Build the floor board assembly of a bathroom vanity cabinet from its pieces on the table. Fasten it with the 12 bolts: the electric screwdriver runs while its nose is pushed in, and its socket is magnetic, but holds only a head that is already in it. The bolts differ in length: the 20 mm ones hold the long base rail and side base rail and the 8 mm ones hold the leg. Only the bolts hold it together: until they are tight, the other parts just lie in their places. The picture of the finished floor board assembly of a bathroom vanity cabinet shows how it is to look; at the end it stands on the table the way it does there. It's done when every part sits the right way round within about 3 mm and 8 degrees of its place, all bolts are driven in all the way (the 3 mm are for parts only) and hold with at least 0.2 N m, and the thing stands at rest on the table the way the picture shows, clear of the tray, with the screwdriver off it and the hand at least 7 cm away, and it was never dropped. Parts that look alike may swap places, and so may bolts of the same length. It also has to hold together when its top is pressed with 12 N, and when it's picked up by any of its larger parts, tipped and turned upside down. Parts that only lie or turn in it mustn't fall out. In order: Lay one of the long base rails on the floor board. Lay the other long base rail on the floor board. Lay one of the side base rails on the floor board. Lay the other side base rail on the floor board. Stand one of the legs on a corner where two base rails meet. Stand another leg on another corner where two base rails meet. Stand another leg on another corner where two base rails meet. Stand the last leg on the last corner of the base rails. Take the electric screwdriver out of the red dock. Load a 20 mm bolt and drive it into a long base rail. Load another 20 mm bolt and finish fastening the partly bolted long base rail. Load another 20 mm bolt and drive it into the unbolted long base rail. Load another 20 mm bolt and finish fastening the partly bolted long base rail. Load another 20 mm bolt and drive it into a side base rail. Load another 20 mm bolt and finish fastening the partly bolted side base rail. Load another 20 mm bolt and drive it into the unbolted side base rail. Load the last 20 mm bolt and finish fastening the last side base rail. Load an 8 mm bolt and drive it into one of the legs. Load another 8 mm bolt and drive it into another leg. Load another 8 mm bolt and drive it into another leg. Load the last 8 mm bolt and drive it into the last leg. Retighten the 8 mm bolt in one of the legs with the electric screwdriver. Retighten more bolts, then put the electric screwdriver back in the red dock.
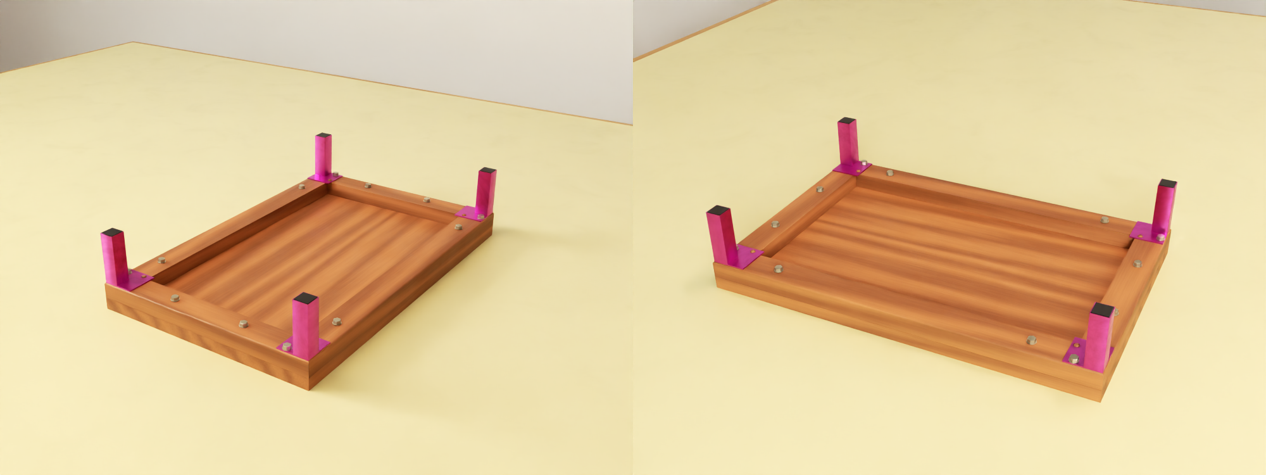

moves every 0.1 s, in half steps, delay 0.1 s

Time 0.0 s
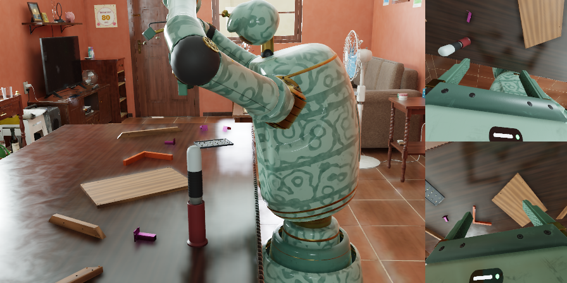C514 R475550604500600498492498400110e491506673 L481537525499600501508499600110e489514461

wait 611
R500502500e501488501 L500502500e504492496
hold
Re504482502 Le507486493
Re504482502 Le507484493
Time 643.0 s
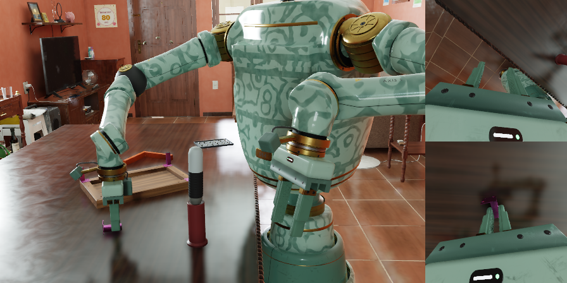C514 R435618498499600501480499598012e438535566 L527582421474596491464499593050e610522416

R500506500
R500506500
R500498500
hold
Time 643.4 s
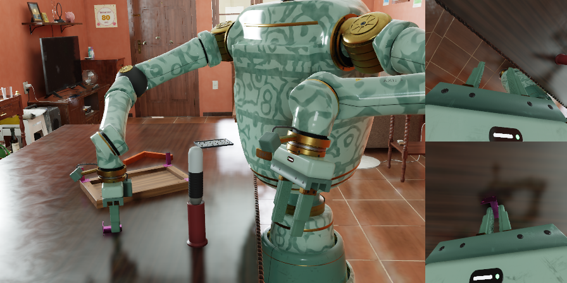C514 R435619498499600501480499598012e439536566 L527582421474596491464499593050e610521416

hold
hold
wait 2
R500500500500500500515
hold
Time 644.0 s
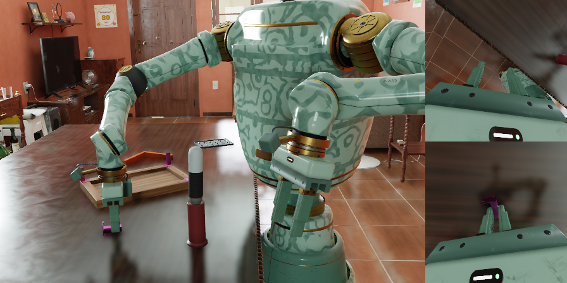C514 R434619498499600501480499598012e439536566 L527582421474596491464499593050e610522416

hold
hold
hold
R500494500
R500486500
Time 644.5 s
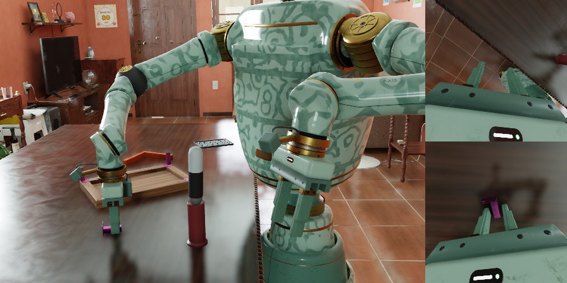C514 R434619498499600501480499598027e439536566 L527582421474596491464499593050e610522416

R501476501498500504500
R504468502497500508504
R503466500496500520500
R500468500493500534504
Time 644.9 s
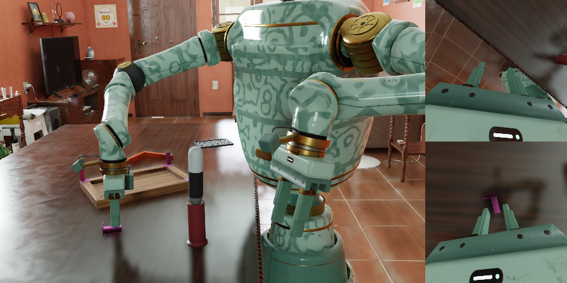C514 R435614498494600500480499598031e437533568 L527582421474596491464499593050e610522416

R500468500491500543500
R501468501489500550503
R503472500489500550500
R503472500489500548500
